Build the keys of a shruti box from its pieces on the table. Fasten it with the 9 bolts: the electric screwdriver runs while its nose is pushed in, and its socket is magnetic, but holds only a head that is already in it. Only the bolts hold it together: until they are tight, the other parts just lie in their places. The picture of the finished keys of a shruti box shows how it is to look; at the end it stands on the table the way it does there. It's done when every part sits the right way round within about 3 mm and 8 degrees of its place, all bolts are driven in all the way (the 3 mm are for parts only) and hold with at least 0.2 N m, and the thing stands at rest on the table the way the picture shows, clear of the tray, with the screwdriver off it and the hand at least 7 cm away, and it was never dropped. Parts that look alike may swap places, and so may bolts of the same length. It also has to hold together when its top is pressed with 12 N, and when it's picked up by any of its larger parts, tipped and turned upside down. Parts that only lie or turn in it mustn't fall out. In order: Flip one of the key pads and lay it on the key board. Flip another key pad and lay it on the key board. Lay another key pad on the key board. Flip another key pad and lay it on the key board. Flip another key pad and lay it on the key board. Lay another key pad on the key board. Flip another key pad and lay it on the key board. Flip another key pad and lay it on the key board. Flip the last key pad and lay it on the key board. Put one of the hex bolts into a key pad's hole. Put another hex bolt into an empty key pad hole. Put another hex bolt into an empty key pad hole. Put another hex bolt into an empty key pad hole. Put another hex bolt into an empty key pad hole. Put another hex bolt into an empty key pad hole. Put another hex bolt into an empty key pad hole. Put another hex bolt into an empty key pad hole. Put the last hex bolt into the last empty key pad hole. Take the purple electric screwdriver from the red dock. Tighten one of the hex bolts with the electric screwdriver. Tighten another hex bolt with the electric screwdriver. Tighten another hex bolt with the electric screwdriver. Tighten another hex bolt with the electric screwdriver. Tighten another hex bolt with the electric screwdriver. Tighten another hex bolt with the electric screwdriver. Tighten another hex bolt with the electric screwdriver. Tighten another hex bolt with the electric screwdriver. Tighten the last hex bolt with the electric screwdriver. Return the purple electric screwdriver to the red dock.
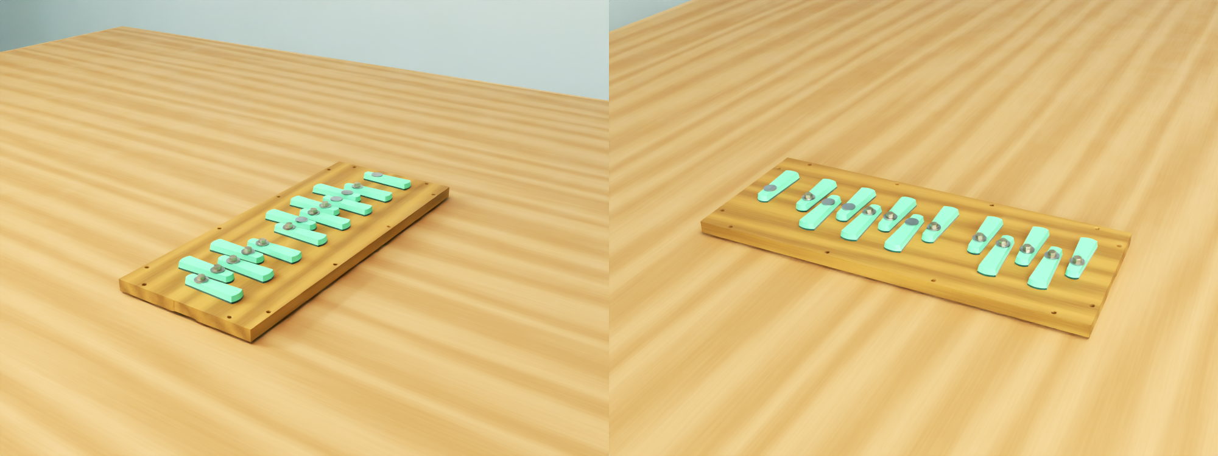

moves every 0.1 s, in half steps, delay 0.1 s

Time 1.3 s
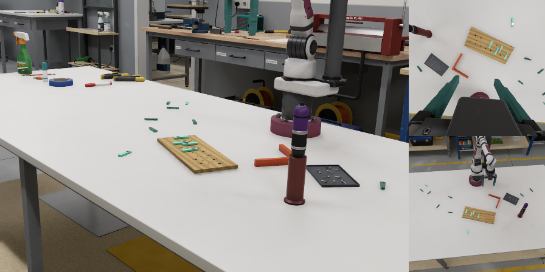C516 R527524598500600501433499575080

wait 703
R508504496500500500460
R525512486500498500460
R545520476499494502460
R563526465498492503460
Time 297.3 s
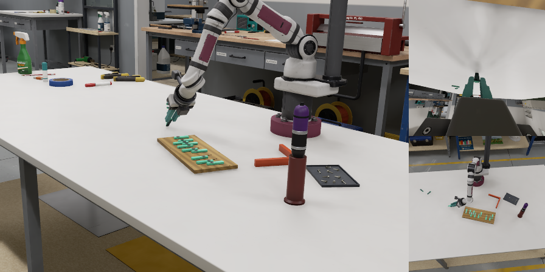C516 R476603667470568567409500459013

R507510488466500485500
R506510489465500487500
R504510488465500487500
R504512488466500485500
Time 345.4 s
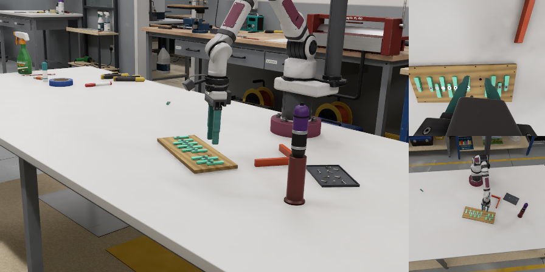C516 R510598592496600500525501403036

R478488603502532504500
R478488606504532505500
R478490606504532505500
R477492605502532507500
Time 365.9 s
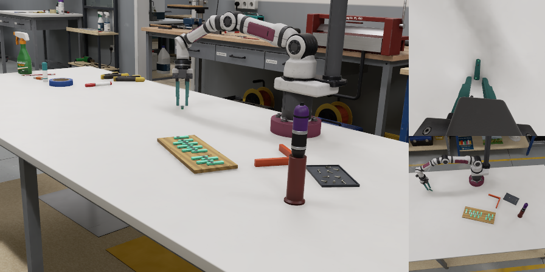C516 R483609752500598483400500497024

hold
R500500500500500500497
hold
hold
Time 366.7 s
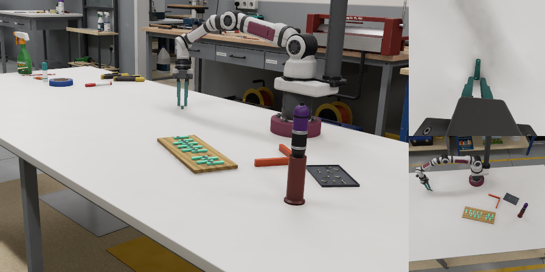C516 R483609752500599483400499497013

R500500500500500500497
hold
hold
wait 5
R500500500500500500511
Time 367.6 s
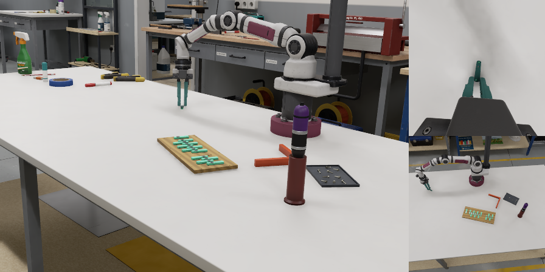C516 R483609752500599483400499497013

hold
hold
hold
hold
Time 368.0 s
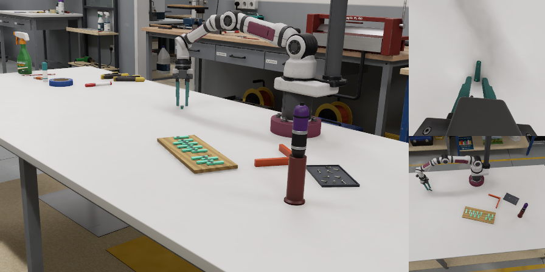C516 R483609752500599483400499497024

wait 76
R500502500
R502502501
R500502503
R499500504
R499500504500502500497
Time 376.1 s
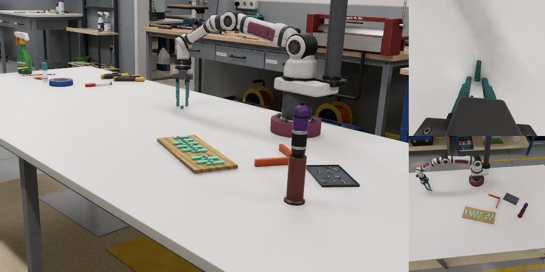C516 R483610752500599483400499497024

R498500503500502500496
R498500503500502500508
R499500502500500500508
R500500500500500500497
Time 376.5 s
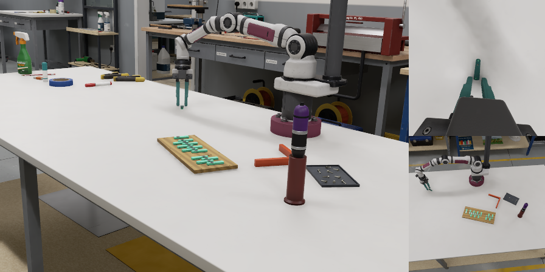C516 R482610753500599483400499498020

hold
R500500500500500500497
hold
R502500501500500500497
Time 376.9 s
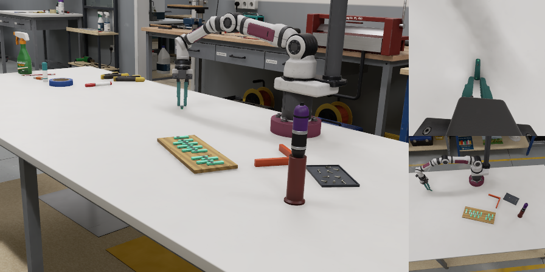C516 R482610753500599483400499498014

hold
R500500500
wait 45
R500496500
R498478496501500498500
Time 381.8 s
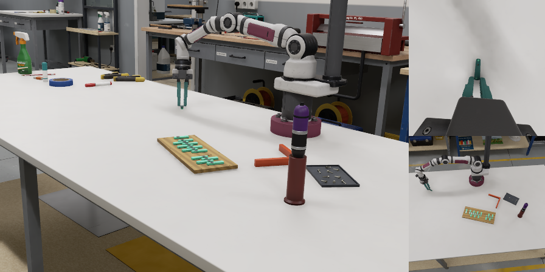C516 R483610753500599483400499498013

R496456489503498500500
R493442475510494500500
R491436458517492500500
R487438440524490501500
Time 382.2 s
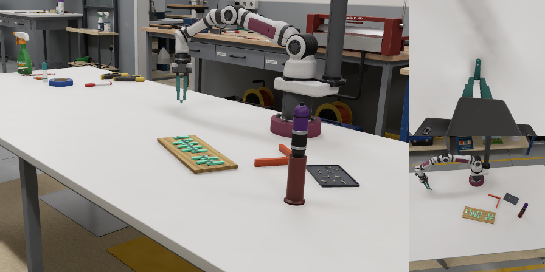C516 R482601750500599487400499496013

R485444426530486500500
R484452418533484502500
R484462414535484503500
R488472412535484503500
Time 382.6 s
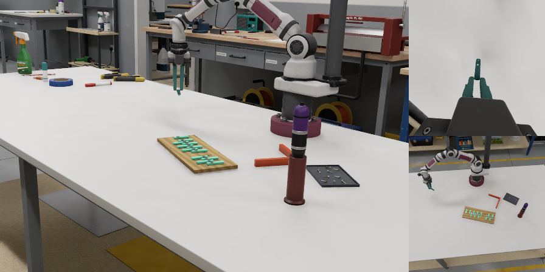C516 R479589735498600510401499486013

R492480414534484505500
R498484419534484508500
R503488422534484508500
R504490424532484507500
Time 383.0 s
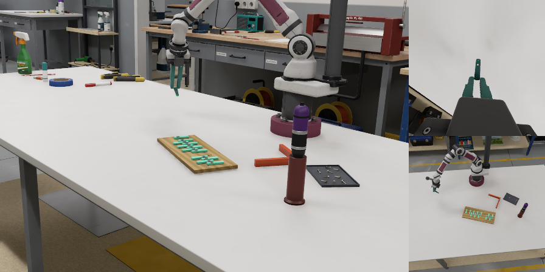C516 R477584717490593536403499474013

R504492424531486508500
R507496423532486511500
R509500424533486512500
R509504427532486514500
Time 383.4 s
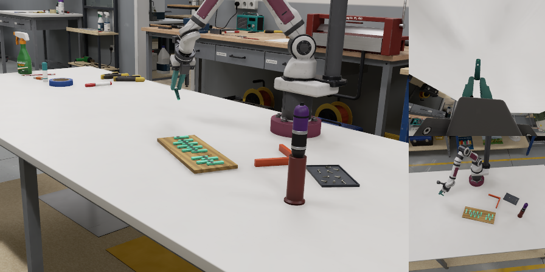C516 R478582702479582554407500464013

R511508428530484513500
R511510431529484514500
R514512431530486517500
R517518433530486517500
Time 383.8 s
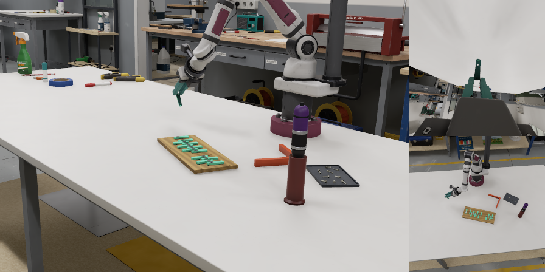C516 R481583684461561569413500451013

R521524436530486517500
R524528441528486516500
R527528443527486517500
R529530444524488518500
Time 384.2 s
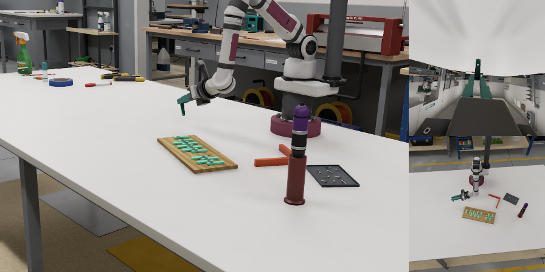C516 R486587669446538575419500441013

R529534447519490514500
R530534453512496507500
R531532455
R530526460498502499500
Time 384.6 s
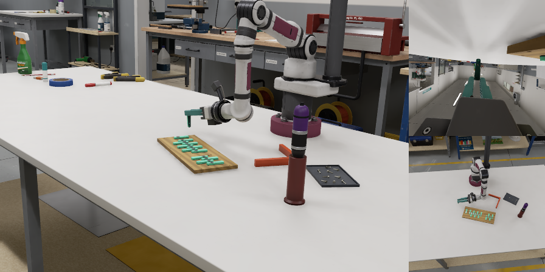C516 R493594657436520574424500435013

R527518463495502496500
R524512471488502489500
R521512476480500483500
R518512479474502478500
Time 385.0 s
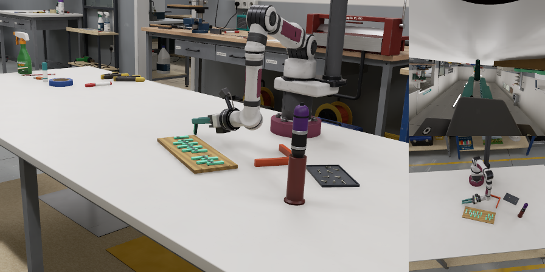C516 R499598648437525574424500435013

R516510479472502477500
R514510485471502476500
R512510487471502476500
R510510487471500476500
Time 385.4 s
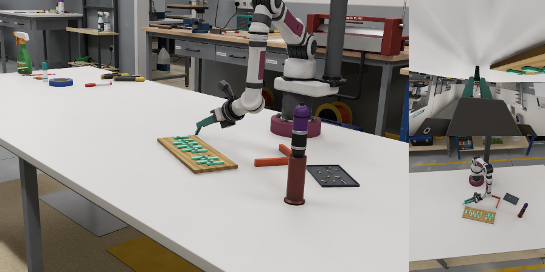C516 R502600644443549566424500435013

R508508489471500476500
R510508490471502476500
R510510487471500476500
R508510489471500476500
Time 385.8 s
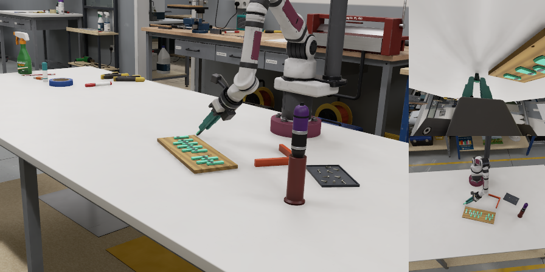C516 R505602641455572553424500436013

R509510492471500476500
R510512490471500476500
R512512491471502476500
R509512492472500477500
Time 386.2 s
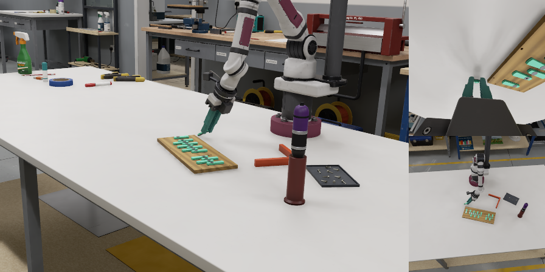C516 R507605639470589535424500435013

R507512490471500479500
R506512492473500480500
R505512496477500480500
R504510495480500483500
